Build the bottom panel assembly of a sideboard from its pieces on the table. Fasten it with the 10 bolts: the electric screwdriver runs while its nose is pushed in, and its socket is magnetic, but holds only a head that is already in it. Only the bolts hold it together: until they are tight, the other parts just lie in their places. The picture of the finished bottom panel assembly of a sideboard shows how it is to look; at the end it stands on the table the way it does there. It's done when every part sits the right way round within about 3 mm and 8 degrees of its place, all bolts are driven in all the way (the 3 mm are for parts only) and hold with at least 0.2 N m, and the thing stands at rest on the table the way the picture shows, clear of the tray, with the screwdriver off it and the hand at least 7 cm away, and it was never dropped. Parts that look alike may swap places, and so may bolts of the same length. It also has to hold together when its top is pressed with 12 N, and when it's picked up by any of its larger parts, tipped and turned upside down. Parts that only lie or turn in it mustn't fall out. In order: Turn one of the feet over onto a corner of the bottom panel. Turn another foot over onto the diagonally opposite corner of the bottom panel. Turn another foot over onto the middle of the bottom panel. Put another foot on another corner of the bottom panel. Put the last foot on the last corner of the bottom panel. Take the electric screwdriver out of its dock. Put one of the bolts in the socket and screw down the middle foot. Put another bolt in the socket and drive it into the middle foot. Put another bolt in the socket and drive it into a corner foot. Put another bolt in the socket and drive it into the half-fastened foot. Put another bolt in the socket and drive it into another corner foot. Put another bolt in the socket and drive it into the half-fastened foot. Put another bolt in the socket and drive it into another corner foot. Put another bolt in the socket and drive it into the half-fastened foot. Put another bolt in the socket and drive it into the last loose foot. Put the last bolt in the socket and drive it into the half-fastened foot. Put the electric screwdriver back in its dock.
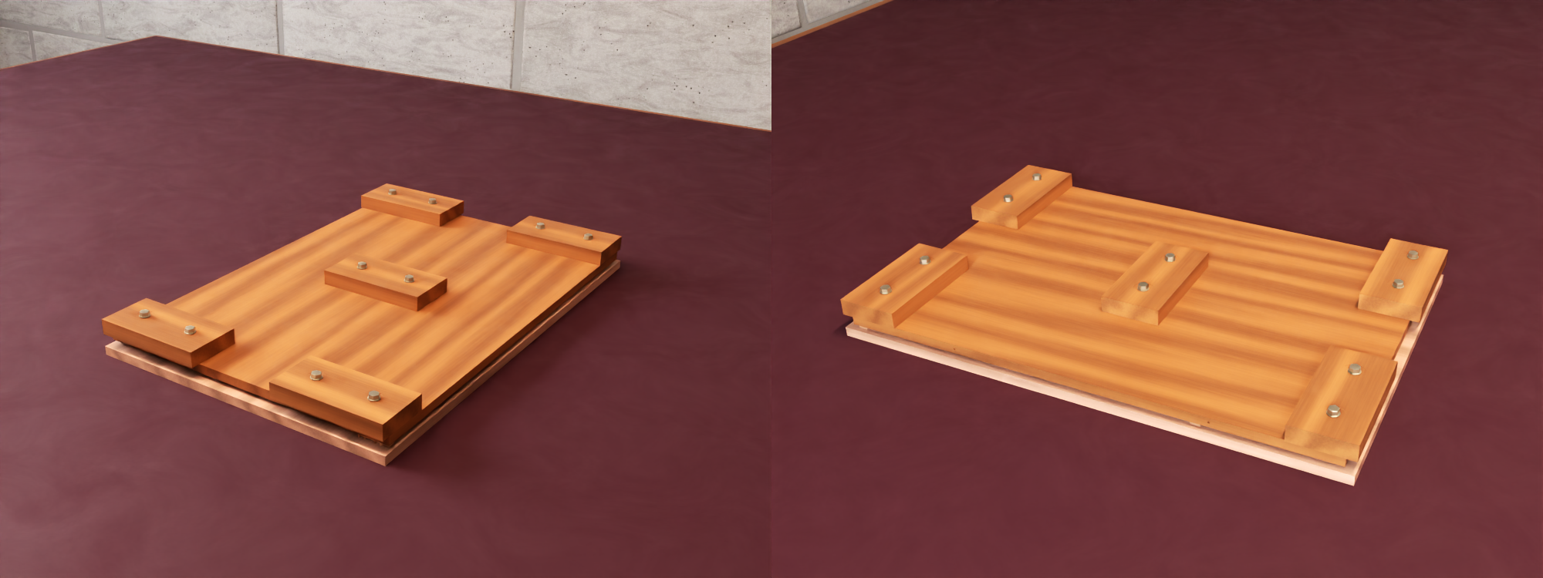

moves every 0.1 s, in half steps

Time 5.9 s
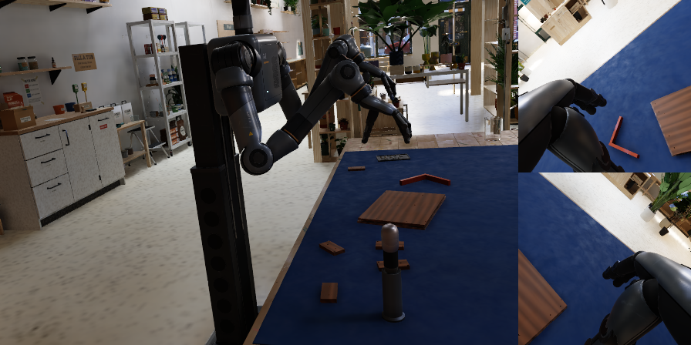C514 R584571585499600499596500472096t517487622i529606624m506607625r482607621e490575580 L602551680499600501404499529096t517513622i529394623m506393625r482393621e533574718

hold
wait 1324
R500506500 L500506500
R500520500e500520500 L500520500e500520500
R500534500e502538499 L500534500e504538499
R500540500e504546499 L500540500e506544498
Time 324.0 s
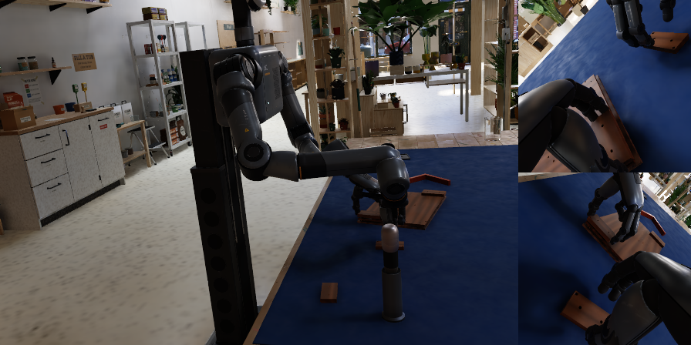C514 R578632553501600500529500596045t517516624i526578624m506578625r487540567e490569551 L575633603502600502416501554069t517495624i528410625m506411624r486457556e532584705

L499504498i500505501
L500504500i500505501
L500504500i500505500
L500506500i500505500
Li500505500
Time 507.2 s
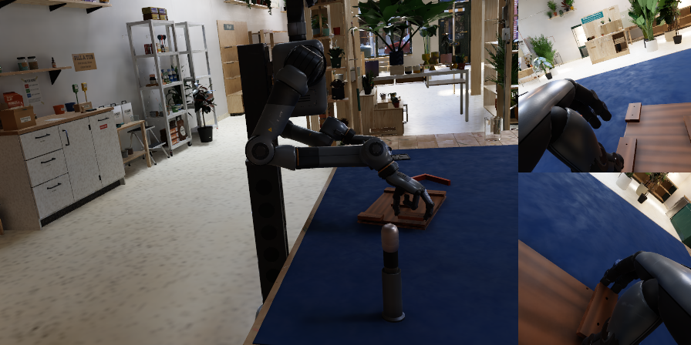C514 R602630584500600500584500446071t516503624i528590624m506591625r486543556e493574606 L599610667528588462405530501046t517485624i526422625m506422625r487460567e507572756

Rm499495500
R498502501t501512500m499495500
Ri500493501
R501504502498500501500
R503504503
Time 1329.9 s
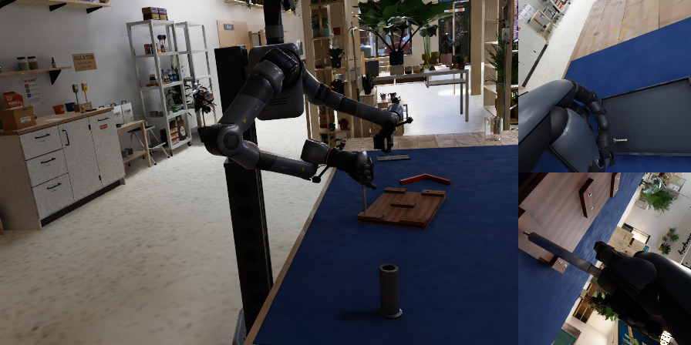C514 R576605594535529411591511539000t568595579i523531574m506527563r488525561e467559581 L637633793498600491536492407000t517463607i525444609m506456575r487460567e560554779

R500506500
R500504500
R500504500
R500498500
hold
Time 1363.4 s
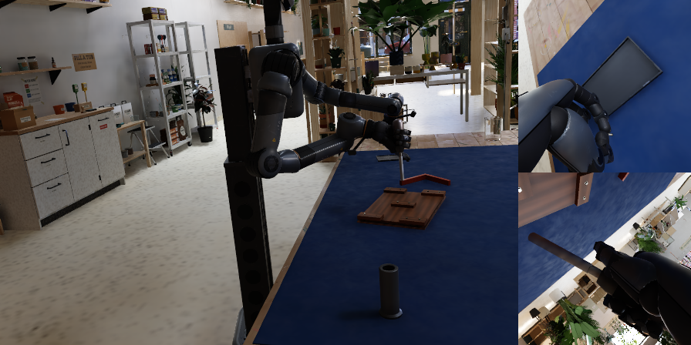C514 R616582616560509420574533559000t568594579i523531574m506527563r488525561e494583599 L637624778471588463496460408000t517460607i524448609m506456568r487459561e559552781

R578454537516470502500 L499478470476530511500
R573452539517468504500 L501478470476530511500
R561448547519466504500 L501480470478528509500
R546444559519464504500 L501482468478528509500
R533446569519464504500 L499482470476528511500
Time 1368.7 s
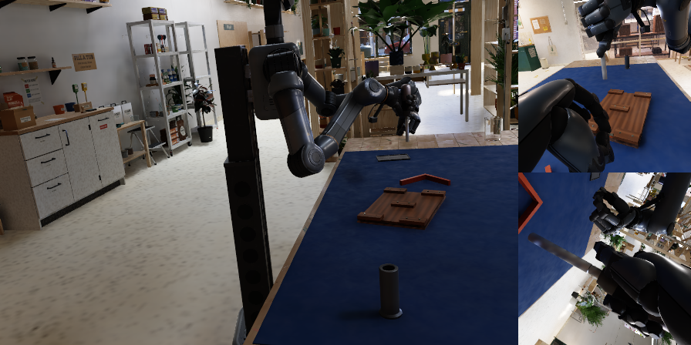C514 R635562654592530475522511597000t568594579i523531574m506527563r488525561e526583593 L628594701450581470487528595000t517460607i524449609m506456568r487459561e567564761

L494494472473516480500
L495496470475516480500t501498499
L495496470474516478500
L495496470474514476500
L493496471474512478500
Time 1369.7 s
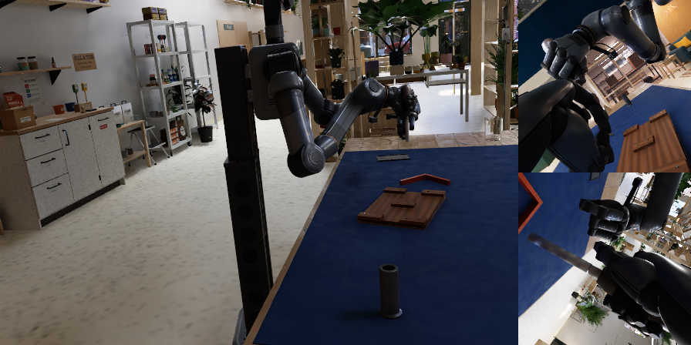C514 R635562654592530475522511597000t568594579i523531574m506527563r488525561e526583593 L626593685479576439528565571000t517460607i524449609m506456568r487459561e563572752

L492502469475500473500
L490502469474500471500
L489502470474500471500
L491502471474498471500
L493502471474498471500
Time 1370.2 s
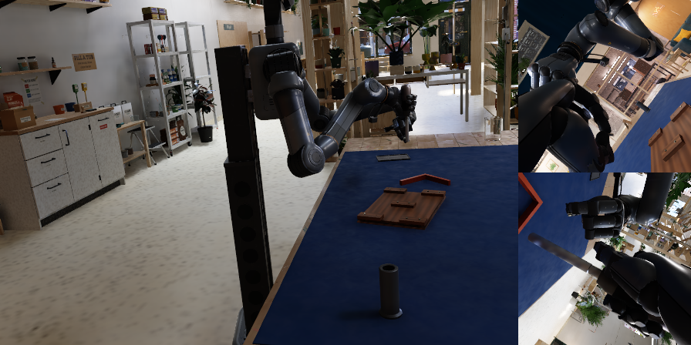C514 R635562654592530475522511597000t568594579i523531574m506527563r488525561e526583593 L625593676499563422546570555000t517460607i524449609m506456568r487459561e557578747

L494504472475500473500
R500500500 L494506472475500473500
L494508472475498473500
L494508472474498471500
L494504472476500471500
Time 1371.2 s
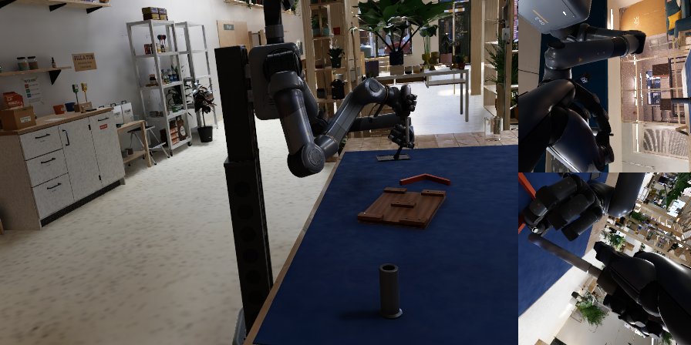C514 R635563654592530475522511597000t568594579i523531574m506527563r488525561e526583593 L623595660521515404579555526000t517460607i524449609m506456568r487459561e554581738

L497504480485500482500e515494499
L499502487489500489500
Le507498502
L499500498
hold
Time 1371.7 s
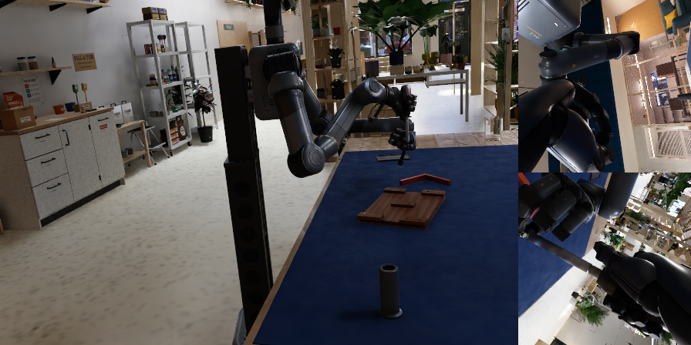C514 R635563654592530475522511597000t568594579i523531574m506527563r488525561e526584593 L623596656523505403584550522000t517460607i524449609m506456568r487459561e557580738

hold
hold
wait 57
R498500501500498500500
R499500503500494500500
R498502505497488499500
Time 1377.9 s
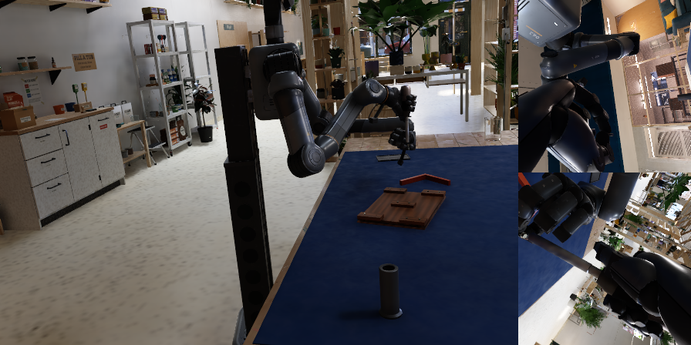C514 R635563654593529478519511597000t568594579i523531574m506527563r488525561e526583592 L623596656523506403584550522000t517460607i524449609m506456568r487459561e557580738

R498504507497482499500
R500506506497482499500
R501504504497486499500
R499504503499490498500
R499502503
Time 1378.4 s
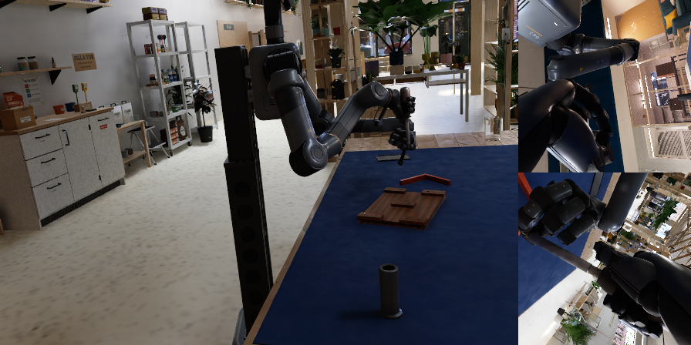C514 R635564656596527489507513599000t568594579i523531574m506527563r488525561e528580585 L623596656523506403584550522000t517460607i524449609m506456568r487459561e557580738

R498502501
hold
R499502503499494503500
R498502505499486503500
R497500503500486500500
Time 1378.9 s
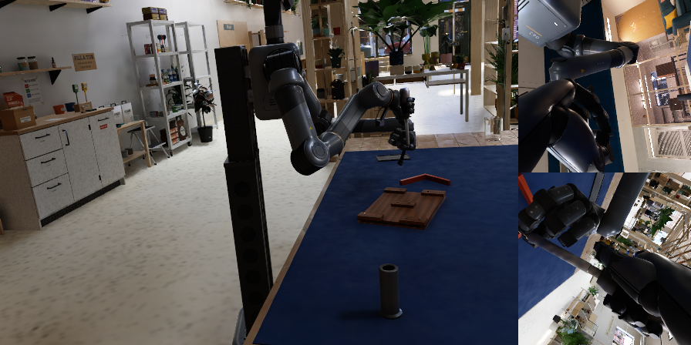C514 R635565657596527495501513599000t568594579i523531574m506527563r488525561e529578581 L623596656523506403584550522000t517460607i524449609m506456568r487459561e557580738

R496500501500490500500 L499498498499500498500
R497500499501498502500
R500500496501506502500
R502500493500516500500
R502500493500522500500 Lt500497500
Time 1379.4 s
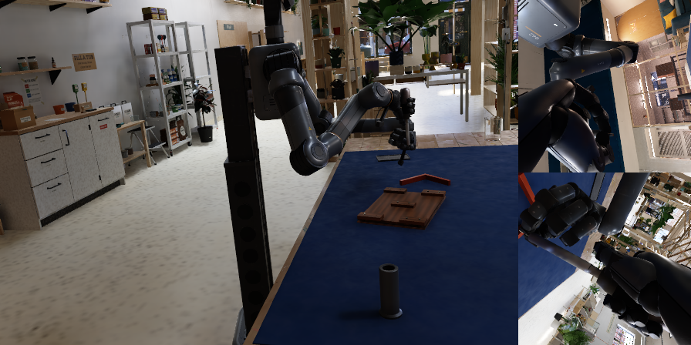C514 R635565655596527491506513599000t568594579i523531574m506527563r488525561e528578582 L623596656523505403584550522000t517460607i524449609m506456568r487459561e557580738

R500498496500522500500e482528554
R499496498500518500500
R499498503 L498500501
R500500504500500500500
R499500503500494500500
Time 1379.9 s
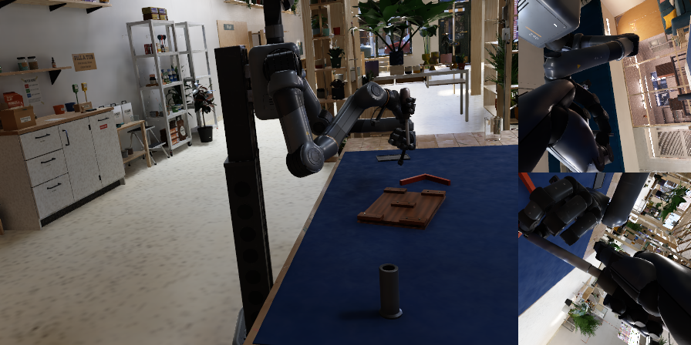C514 R635565655595527482515514598000t569594579i523531574m506527563r488525561e525582590 L623596657523505403584550522000t517460608i524449609m506456568r487459561e557580738

R499500503502490499500
R499500503503490501500 Lt501498499
R499500503501490502500
R500498500
R500496500
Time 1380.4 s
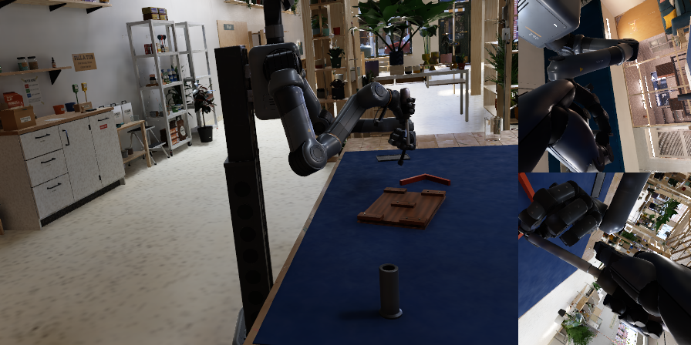C514 R635565656596527489507514599000t569594579i523531574m506527563r488525561e527580585 L623596656523505403584550522000t517460608i524449609m506456568r487459561e557580738

R500496500502500499500
R500494500
hold
hold
hold
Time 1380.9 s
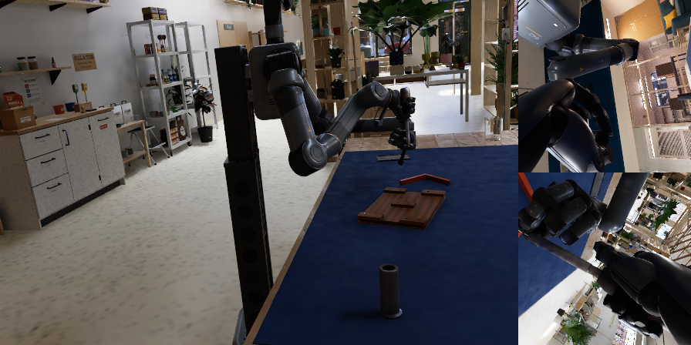C514 R635564656596527489507513599000t569594579i523531574m506527563r488525561e527580585 L623596656523505403584550522000t517460607i524449609m506456568r487459561e557580738

hold
hold
hold
hold
hold
hold
hold
hold
hold
hold
hold
Lt502497499
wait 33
Li500503497
hold
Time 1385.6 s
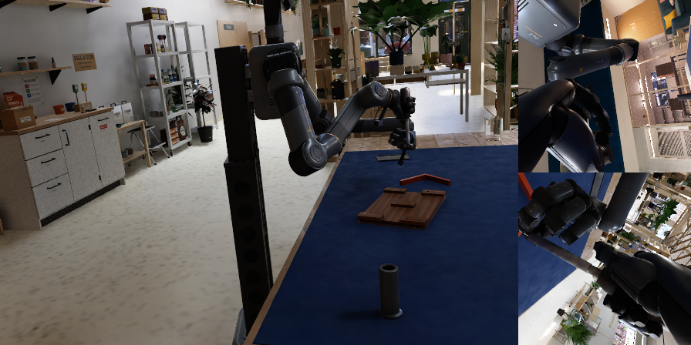C514 R635564656596527489507513599000t569594579i523531574m506527563r488525561e527580585 L623596656523505403584550522000t517460607i524449609m506456568r487459561e557580738

hold
hold
hold
hold
hold
hold
hold
hold
hold
Lt502497499
hold
hold
hold
hold
hold
hold
hold
hold
hold
hold
hold
hold
hold
hold
hold
hold
hold
hold
hold
Li500503498
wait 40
Lt503497498
hold
hold
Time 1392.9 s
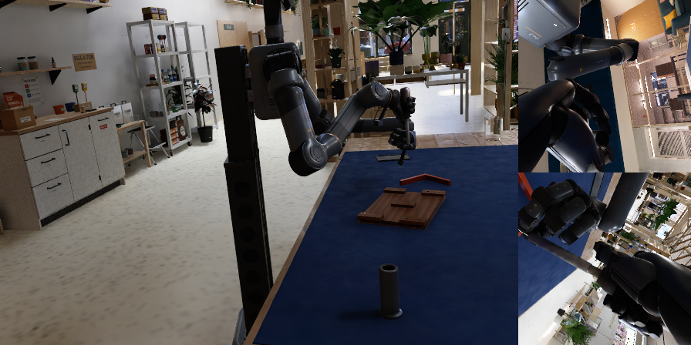C514 R635564656596527489507513599000t569594579i523531574m506527563r488525561e527580585 L623596656523505403584550522000t517460607i524449608m506456568r487459561e557580738

hold
hold
hold
hold
Lt502496498
Li500503499
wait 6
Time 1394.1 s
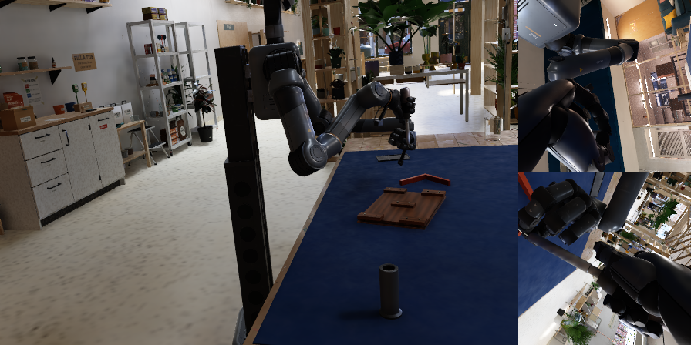C514 R635564656596527489507513599000t569594579i523531574m506527563r488525561e527580585 L623596656523505403584550522000t518460607i524449609m506456568r487459561e557580738

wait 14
Li500502499
Lt501498499i500501499
Lt500501500i500499500
hold
Lt500502500i500498500
Lt500503500i500497500
Lt500505500i500496500
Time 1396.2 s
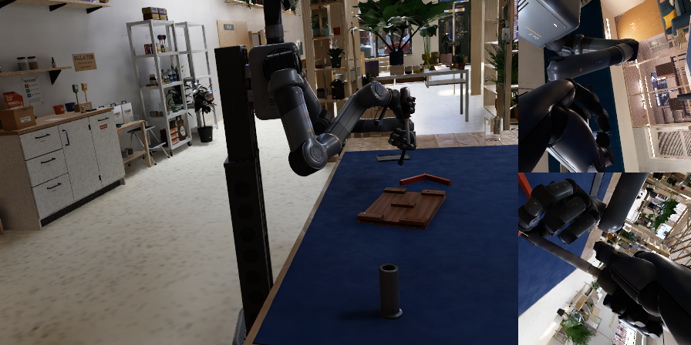C514 R635564656596527489507513599000t569594579i523531574m506527563r488525561e527580585 L623596656523505403584550522000t517463607i525446609m506456568r487459561e557580738

Lt500509501i501492500m500500503r500501503
Lt500506500m500500505r500501504
Lt500503500m500500506r500501505
Lr500500503
Lt500499500
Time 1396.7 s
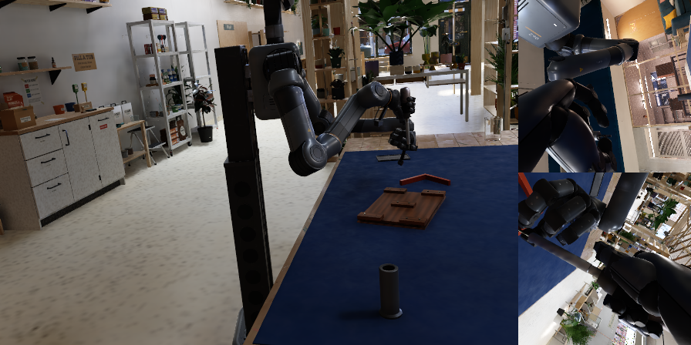C514 R635564656596527489507513599000t569594579i523531574m506527563r488525561e527580585 L623596656523505403584550522005t517469608i525439609m506456574r487460566e557580738

Lm500500501r500500501
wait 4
R498496501
R498494501
R498486501 L499500503
R498478501 L498500505
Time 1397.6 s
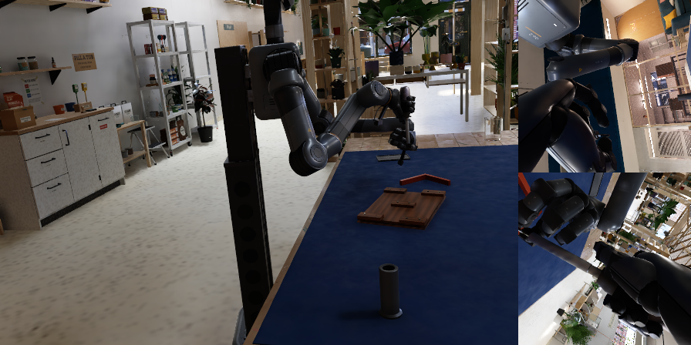C514 R635563656596527489507513599000t569594579i523531574m506527563r488525561e528579585 L623596656523505403584550522004t517468608i525439609m506456575r487460567e557580738

R495476498499504503500 L497500514
R492478490500508504500 L493498522
R490490480499514509500 L493498526
R489504470500518511500 L494498524
R484518459498524511500 L498498516
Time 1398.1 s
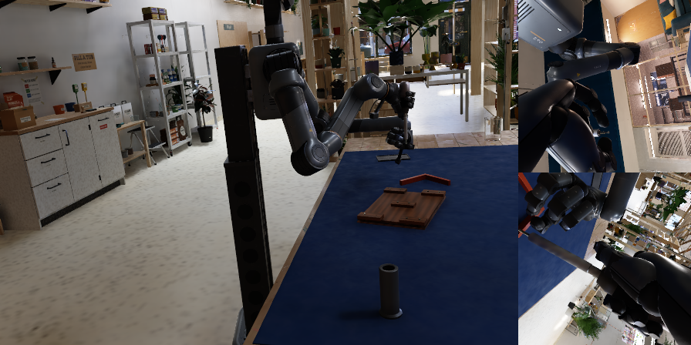C514 R633560651593531481516514598000t569594579i523531574m506527563r488525561e528580586 L621595662523505403584550522004t517468608i525439609m506456575r487460567e554580741

R479526450499530513500e465518526 L498498507
R474530444499534515500
R471530440499536513500
R469532437498536511500
R469534435498538511500
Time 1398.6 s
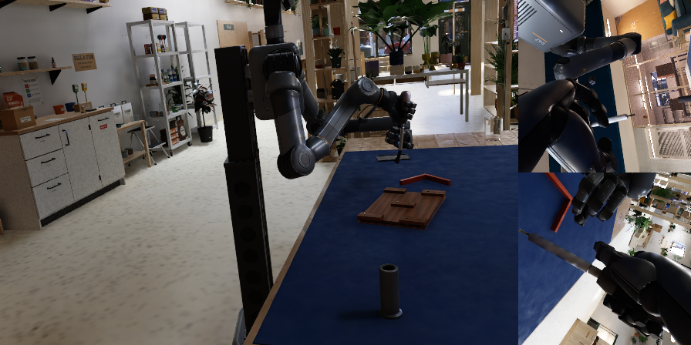C514 R626569635579541454542519589000t569594579i523531574m506527563r488525561e517583591 L621595663523505403584550522004t517468608i525439609m506456575r487460567e554581741

R464536433497538510500
R457538431496538506500
R448536432497538503500
R445536433496538501500
R438536434497536499500
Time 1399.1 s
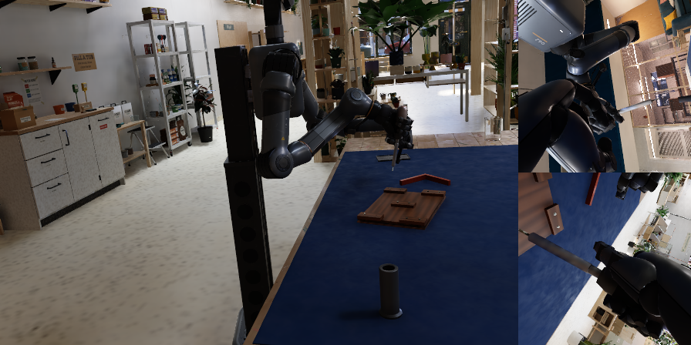C514 R614578616557543430568523569000t569594579i523531574m506527563r488525561e501583594 L621595663523505403584550522004t517468608i525439609m506456575r487460567e554580741

R431536432496534495500
R430534435495534491500
R433534438494532490500
R435534441496530489500
R434536444495526487500
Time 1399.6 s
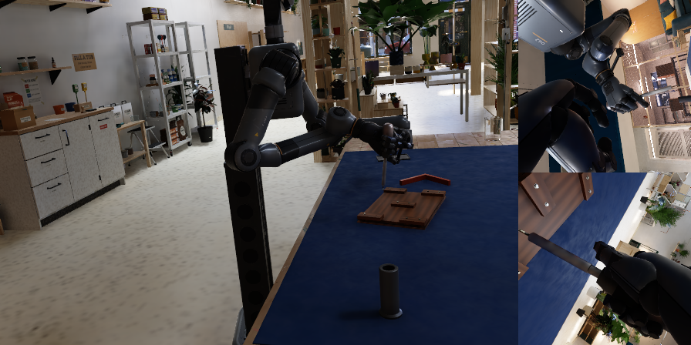C514 R595588597536536414588519545000t569594579i523531574m506527563r488525561e477574596 L621595663523505403584550522004t517468608i525439609m506456575r487460567e554580741

R440538454495522487500
R450542465496516491500
R466540479498512494500 L500500500
R480536488499506496500
R490528495499504498500
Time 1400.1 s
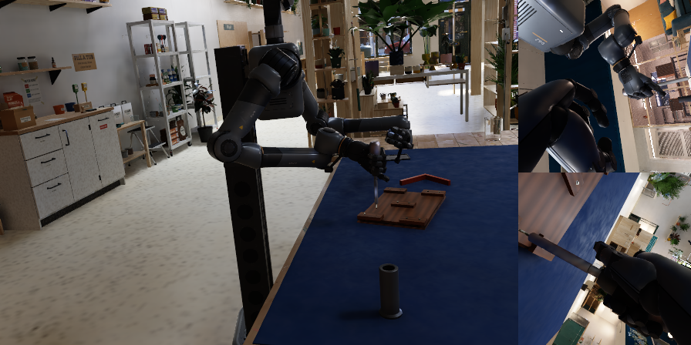C514 R583598589527531409594512532000t569594579i523531574m506527563r488525561e466566597 L621595663523505403584550522004t517468608i525439609m506456575r487460567e554580741

R496520500
R499510503
R501504502
hold
hold
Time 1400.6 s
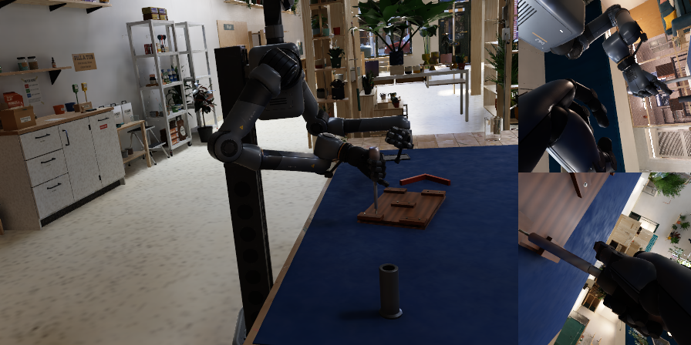C514 R583601589526530408594512531000t569594579i523531574m506527563r488525561e466567597 L621595663523505403584550522004t517468608i525439609m506456575r487460567e554580741

R498500501502500499500
hold
hold
R500498500
hold
hold
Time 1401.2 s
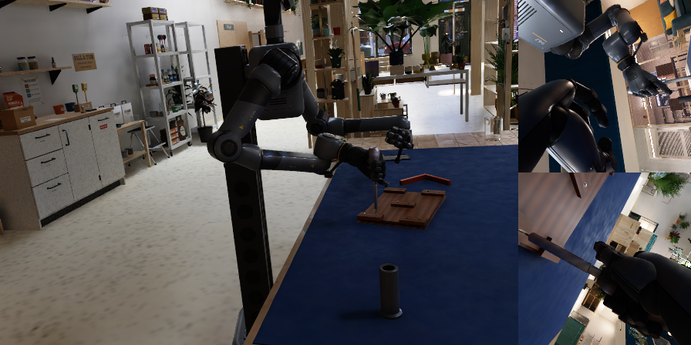C514 R583601589526531409594511531000t569594579i523531574m506527563r488525561e466566597 L621595663523505403584550522004t517468608i525439609m506456575r487460567e554580741

hold
hold
hold
hold
hold
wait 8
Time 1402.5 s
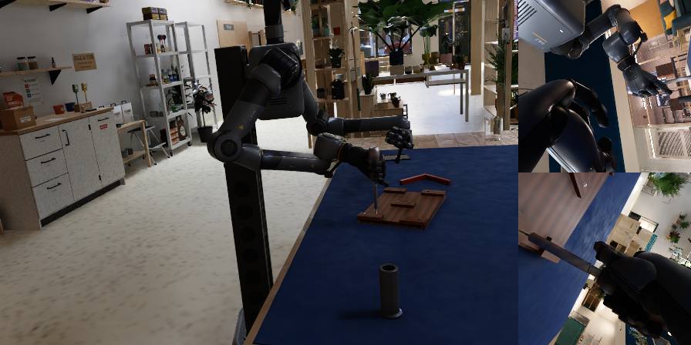C514 R583601589526531409594511531000t569594579i523531574m506527563r488525561e466566597 L621595663523505403584550522004t517468608i525439609m506456575r487460567e554580741

hold
hold
hold
hold
hold
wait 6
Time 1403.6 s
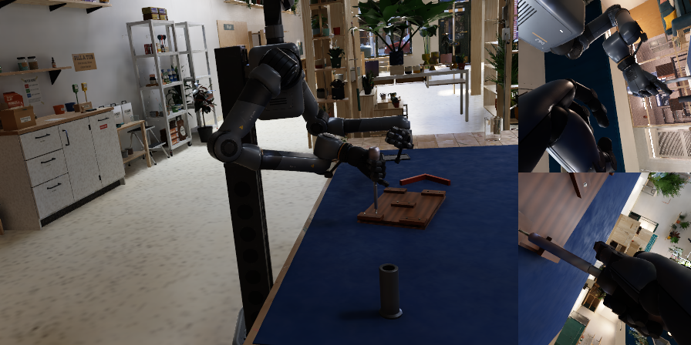C514 R583601589526531409594511531000t569594579i523531574m506527562r488525561e466566597 L621595663523505403584550522004t517468608i525439609m506456575r487460567e554580741

hold
hold
hold
hold
hold
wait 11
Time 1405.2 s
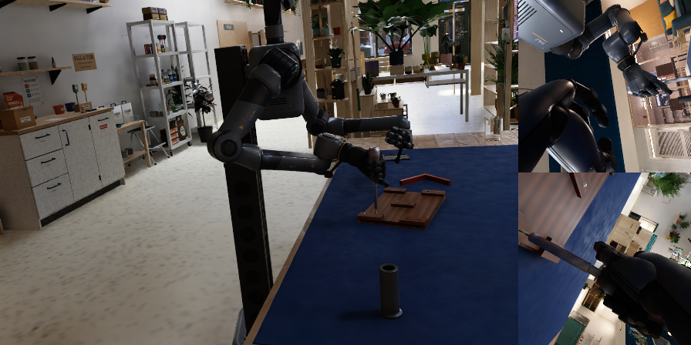C514 R583601589526531409594511531000t569594579i523531574m506527562r488525561e466566597 L621595663523505403584550522004t517468608i525439609m506456575r487460567e554580741

hold
hold
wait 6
R498500501
R498502501
R498504501
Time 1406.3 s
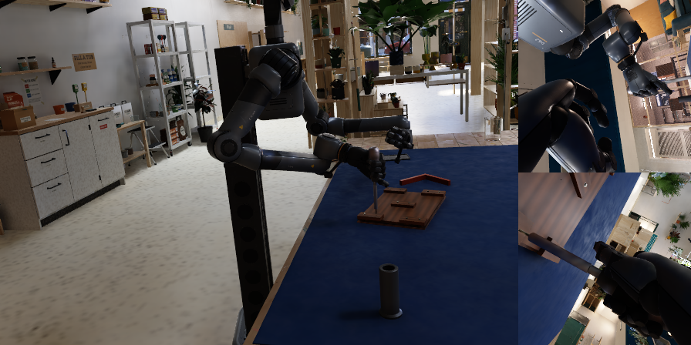C514 R583602589526531409594511531000t569594579i523531574m506527562r488525561e466566597 L621595663523505403584550522004t517468608i525439609m506456575r487460567e554580741

R500504500
R500504500
hold
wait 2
R499500503
hold
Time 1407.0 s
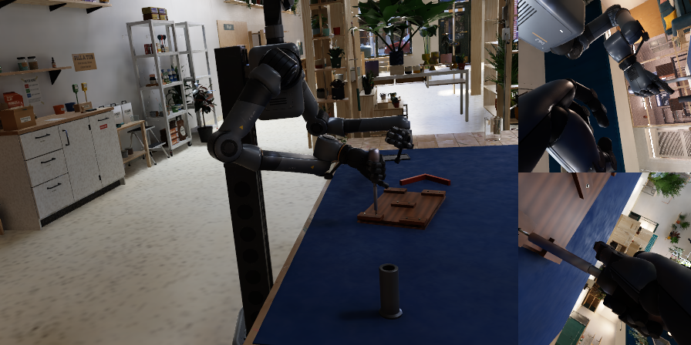C514 R583603589526531409594511531000t569594579i523531574m506527562r488525561e466566597 L621595663523505403584550522004t517468608i525439609m506456575r487460567e554580741

hold
R500502500
hold
R500504500
R500506500
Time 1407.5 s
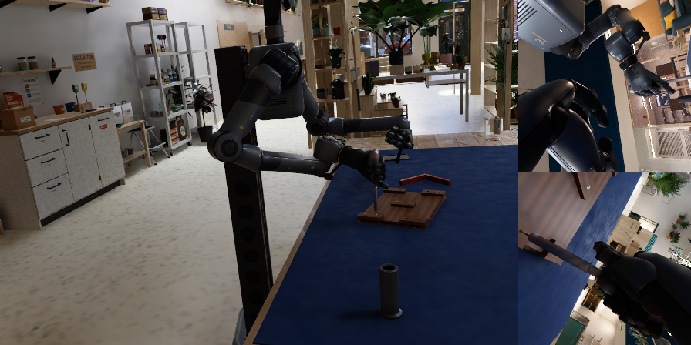C514 R583604589526531408594511531000t569594579i523531574m506527562r488525561e467567597 L621595663523505403584550522004t517468608i525439609m506456575r487460567e554580741

R500508500
R500508500
R500508500
R498506501
R498506501
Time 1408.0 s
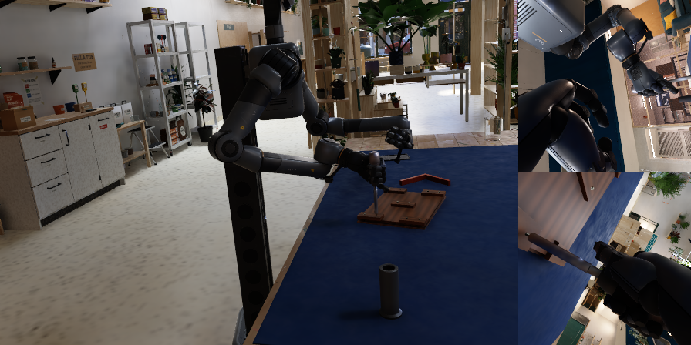C514 R583605589526531409594511531000t568594579i523531574m506527562r488525561e467567597 L621595663523505403584550522004t517468608i525439609m506456575r487460567e554580741

R500498500
hold
hold
hold
hold
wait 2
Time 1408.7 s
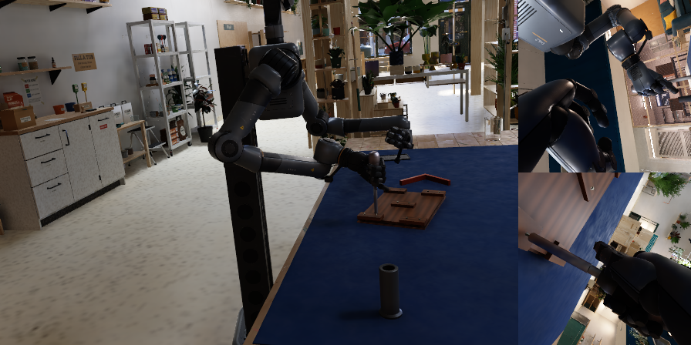C514 R583605589526531409594511531000t568594579i523531574m506527562r488525561e467567597 L621595663523505403584550522004t517468608i525439609m506456575r487460567e554580741

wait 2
R498500501
R498504501
R500508500
R500512500
hold
